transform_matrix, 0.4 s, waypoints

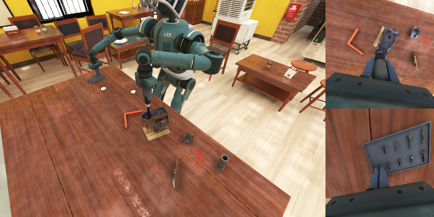R 434 -567 15, -1 1 -100, 98 21 -1, 3. L 477 295 292, 0 0 -100, 0 100 0, 30. Base. Camera 806 777 766, -48 -53 -70, -74 67 1
right matrix: -0.212 0.977 -0.007 0.434 0.977 0.212 0.005 -0.567 0.007 -0.006 -1.000 0.015; gripper: 0.003
left matrix: -1.000 0.003 0.002 0.477 0.003 1.000 -0.002 0.295 -0.002 -0.002 -1.000 0.292; gripper: 0.030
base: 0.000 0.000 0.000

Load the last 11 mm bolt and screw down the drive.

right matrix: -0.212 0.977 -0.008 0.434 0.977 0.212 0.005 -0.567 0.007 -0.007 -1.000 0.014; gripper: 0.000
left matrix: -1.000 0.004 0.002 0.478 0.004 1.000 -0.002 0.294 -0.002 -0.002 -1.000 0.289; gripper: 0.000
